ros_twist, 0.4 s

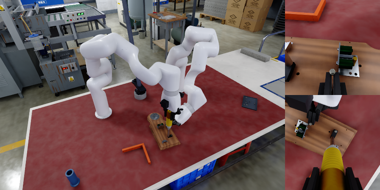R 483 -23 209, 0 -1 -100, 94 33 0, 34. L 414 27 40, 0 -88 -47, -100 0 0, 2. Camera 1057 -404 858, -74 30 -60, 41 91 -6

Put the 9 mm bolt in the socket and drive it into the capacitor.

right_twist: {linear: {x: 0.000, y: -0.002, z: 0.031}, angular: {x: 0.00, y: 0.00, z: 0.08}}
right_gripper: {position: 0.021}
left_twist: {linear: {x: 0.000, y: 0.000, z: 0.000}, angular: {x: 0.00, y: 0.00, z: 0.00}}
left_gripper: {position: 0.000}
